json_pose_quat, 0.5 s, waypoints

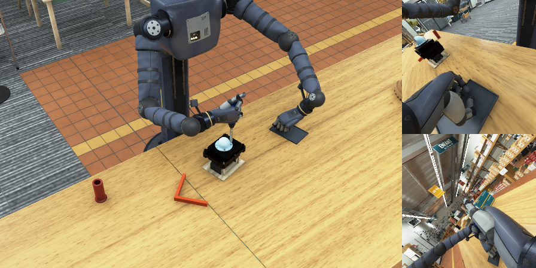R 556 -135 323, -41 91 11, 91 39 13, 0, tips 68 94 79, 22 37 75, 5 29 65, -11 28 64, -28 40 74. L 552 147 8, -20 4 -98, 32 95 -3, 6, tips 18 -32 107, 18 -62 108, 6 -43 74, -10 -40 66, -21 -39 59. Base. Camera 1607 -1094 1415, -60 44 -67, 60 80 -1
{"right": {"position": [0.556, -0.135, 0.323], "rotation": [0.599, -0.326, -0.582, -0.443], "gripper": 0.000, "thumb": [0.068, 0.094, 0.079], "index": [0.022, 0.037, 0.075], "middle": [0.005, 0.029, 0.065], "ring": [-0.011, 0.028, 0.064], "little": [-0.028, 0.040, 0.074]}, "left": {"position": [0.552, 0.147, 0.008], "rotation": [0.104, -0.165, -0.981, -0.001], "gripper": 0.006, "thumb": [0.018, -0.032, 0.107], "index": [0.018, -0.062, 0.108], "middle": [0.006, -0.043, 0.074], "ring": [-0.010, -0.040, 0.066], "little": [-0.021, -0.039, 0.059]}, "base": [0.000, 0.000, 0.000]}

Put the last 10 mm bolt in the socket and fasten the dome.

{"right": {"position": [0.556, -0.135, 0.324], "rotation": [0.597, -0.323, -0.584, -0.445], "thumb": [0.064, 0.096, 0.080], "index": [0.021, 0.038, 0.071], "middle": [0.005, 0.032, 0.061], "ring": [-0.012, 0.031, 0.061], "little": [-0.028, 0.041, 0.072]}, "left": {"position": [0.553, 0.148, -0.004], "rotation": [0.105, -0.151, -0.983, 0.000], "thumb": [0.018, -0.032, 0.108], "middle": [0.006, -0.044, 0.074], "ring": [-0.010, -0.040, 0.065]}}
